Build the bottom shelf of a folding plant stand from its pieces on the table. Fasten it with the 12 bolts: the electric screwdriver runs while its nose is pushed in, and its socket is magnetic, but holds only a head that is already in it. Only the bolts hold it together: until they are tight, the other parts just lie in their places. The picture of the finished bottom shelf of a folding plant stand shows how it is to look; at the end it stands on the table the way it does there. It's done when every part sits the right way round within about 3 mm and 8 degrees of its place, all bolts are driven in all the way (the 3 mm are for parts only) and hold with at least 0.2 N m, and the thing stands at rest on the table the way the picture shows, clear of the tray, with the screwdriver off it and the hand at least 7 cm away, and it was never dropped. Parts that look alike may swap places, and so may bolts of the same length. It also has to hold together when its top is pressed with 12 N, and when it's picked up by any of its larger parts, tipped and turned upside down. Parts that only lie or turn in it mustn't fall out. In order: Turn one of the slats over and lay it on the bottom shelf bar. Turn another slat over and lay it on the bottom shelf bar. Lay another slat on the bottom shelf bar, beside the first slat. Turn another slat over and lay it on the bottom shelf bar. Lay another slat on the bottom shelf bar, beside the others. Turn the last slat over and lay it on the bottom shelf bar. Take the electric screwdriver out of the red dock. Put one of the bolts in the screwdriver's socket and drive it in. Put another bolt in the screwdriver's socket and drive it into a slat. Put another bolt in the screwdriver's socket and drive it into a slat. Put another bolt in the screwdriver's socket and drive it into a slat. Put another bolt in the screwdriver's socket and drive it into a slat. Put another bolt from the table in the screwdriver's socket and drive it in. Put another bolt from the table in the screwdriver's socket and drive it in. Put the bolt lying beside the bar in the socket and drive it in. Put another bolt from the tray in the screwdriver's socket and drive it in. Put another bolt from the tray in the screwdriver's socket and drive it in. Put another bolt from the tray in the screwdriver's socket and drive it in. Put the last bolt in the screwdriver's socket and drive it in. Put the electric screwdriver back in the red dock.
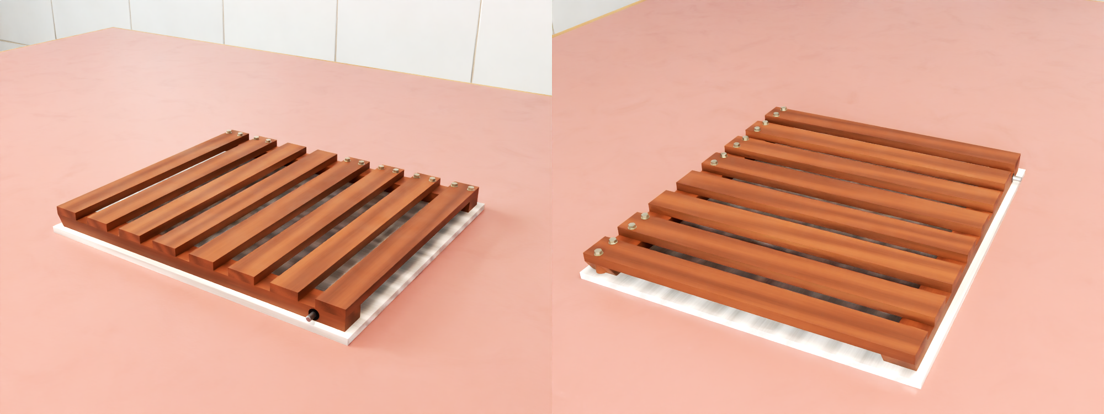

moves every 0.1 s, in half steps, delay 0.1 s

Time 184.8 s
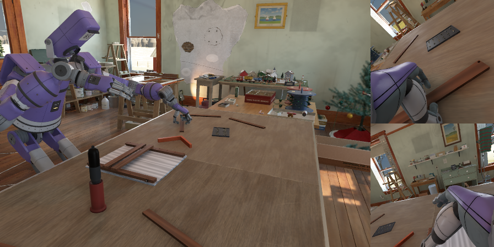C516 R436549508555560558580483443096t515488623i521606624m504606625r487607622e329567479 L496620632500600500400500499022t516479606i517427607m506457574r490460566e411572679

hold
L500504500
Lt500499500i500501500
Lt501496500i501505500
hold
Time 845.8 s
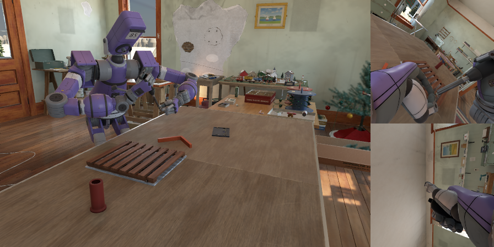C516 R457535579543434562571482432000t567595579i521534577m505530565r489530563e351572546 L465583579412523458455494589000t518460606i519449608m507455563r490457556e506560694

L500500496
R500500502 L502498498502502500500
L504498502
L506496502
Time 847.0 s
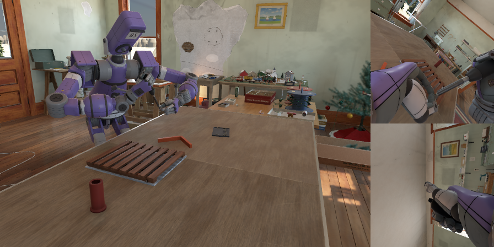C516 R457535579543434562571482432000t567595579i521534577m505530566r489530564e351572546 L465583580411523460458493590000t518460607i519449608m507455563r490457556e507560694

L500498498
L502498498500502500500
L502498500
hold
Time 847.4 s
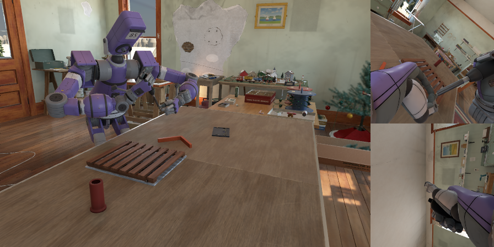C516 R457535579543434562571481432000t567595579i521534577m505530566r489530564e351572546 L466583579410523462459492591000t518460607i519449608m507455563r490457556e507560693

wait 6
Li503512492
hold
L500498502502502502500
L500500500504510504500
L502500498508518505500
L502500498510524505500
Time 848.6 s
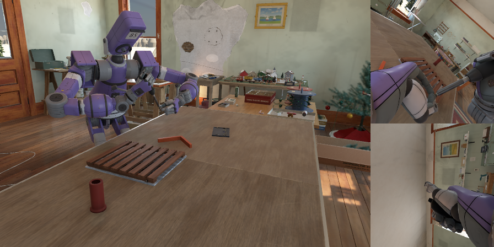C516 R457535579543434562571481432000t567595579i521534577m505530566r489530564e351572546 L465583579409522465462490592000t518460607i519449608m507455563r490457556e507560692

L500502498510524505500t502484490i503514490
L500500498510524507500
L500502498510524507500t502485490
L498502498508520505500t501488492i502511492m500500501
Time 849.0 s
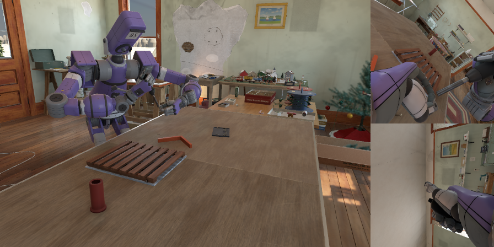C516 R457535579543434562571482432000t567595579i521534577m505530565r489530564e351572546 L465583580404520483479483596000t518458606i519450607m507455563r490457556e508562686

L498502500506514504500t501488493i502510493r500500501
L500500500502508502500m500500502
Lr500501502
Lt501489493
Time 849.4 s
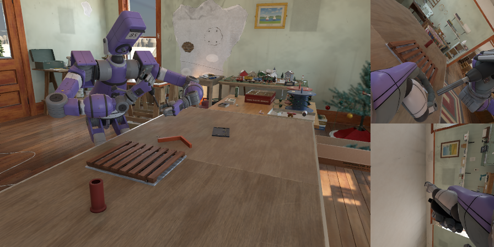C516 R457535579543434562571482432000t567595579i521534577m505530565r489530564e351572546 L465583580402517494491478597000t518458607i520450608m507455564r490457556e508564681

Li502510493
Lm500500501
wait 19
R498492498
R494480496
R489462491e489478491
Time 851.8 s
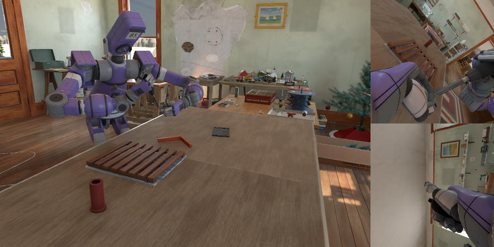C516 R457534579543434562571482432000t567595579i521534577m505530565r489530564e351572546 L465583580402517494491478597000t518458607i519449608m507455565r490458558e508564680

R481446486
R481446488
R485460493
R492476495
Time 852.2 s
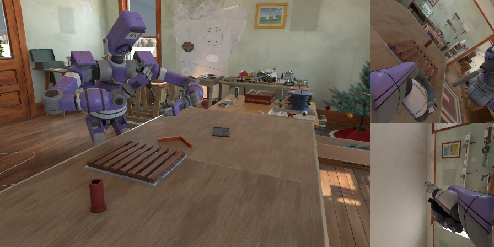C516 R454525576543434562571482432000t567595579i521534577m505530565r489530564e347567544 L465583580402517495491478597000t518458607i519449608m507455565r490458558e508564680

hold
hold
hold
hold
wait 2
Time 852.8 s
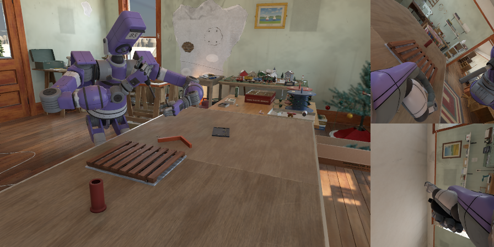C516 R453522575543434562571481432000t567595579i521534577m505530565r489530563e346566544 L465583580402517494491478597000t518458607i519449608m507455565r490458558e508564680

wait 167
L508500503500500496500t501491494i502508494m500501501r500500501
L520502506501500492500t500498497i500501497m500502504r500501504
L541506513499500482500t500504499i500495499m500500505r500501505
L563510519498500472500t500506500i499493500m500500505r500501506
L579512522497498466500r500501505
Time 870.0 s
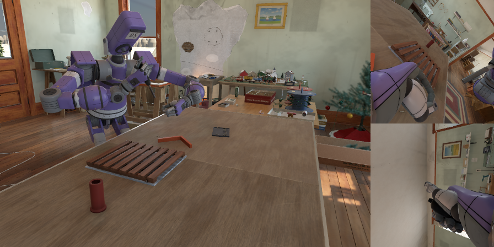C516 R453522575543434562571481432000t567595579i521534577m505530565r489530563e346566544 L470584581403524494489479597000t518458605i519448606m507457569r490459561e509562682

L581512522499498466500m499500502
L585512523499500464500m499500502
L585512521499500462500m500500502e503476510
L583514522497500462500m500500502
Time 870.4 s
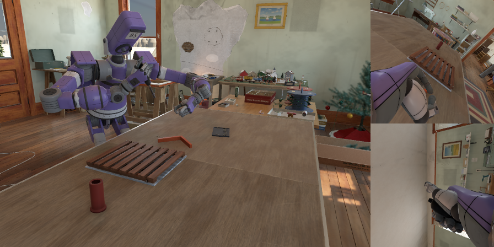C516 R453522576543434562571481432000t567595579i521534577m505530565r489530563e346566544 L485587585411544493484483597000t518463606i518442607m506456572r490460566e509557685

L582516524497500462500
L578516524499500464500
L580514524499500464500
L582514524497500464500
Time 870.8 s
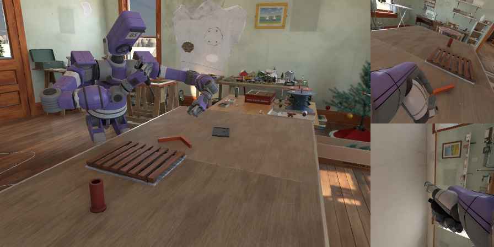C516 R453522576543434562571482432000t567595579i521534577m505530565r489530563e346566544 L504591590426567492480490598000t518464606i518442608m506456574r490460566e510554688

L581514522497498464500e501486508
L581516522499498464500
L583516520499498462500
L581518522499500462500
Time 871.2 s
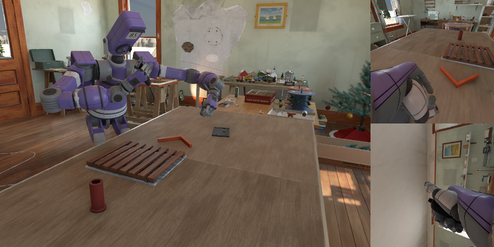C516 R453522575543434562571482432000t567595579i521534577m505530565r489530563e346566544 L525595596450586490478498597000t518464606i518442608m506456574r490460566e510552689

L578518524497500464500
L580520524497500464500
L579520522499498464500
L575522520499498464500
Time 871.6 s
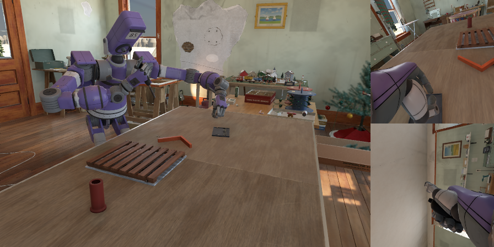C516 R453522576543434562571481432000t567595579i521534577m505530565r489530563e346566544 L543600601475596488478506597000t518464606i518442608m506456574r490460566e509552690

L571526520499500466500
L557534516498500472500e500504500
L535544511497498482500
L518544505499498490500
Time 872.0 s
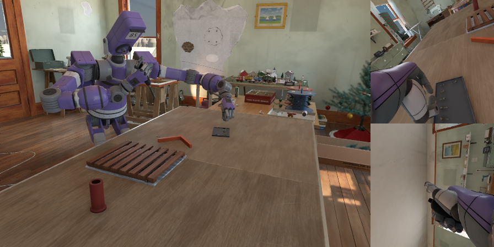C516 R453522576543434562571482432000t567595579i521534577m505530565r489530563e346566544 L559606605499599487480512597000t518464606i518442608m506456574r490460566e509553690

L506538500
L502524498
L498510500
hold
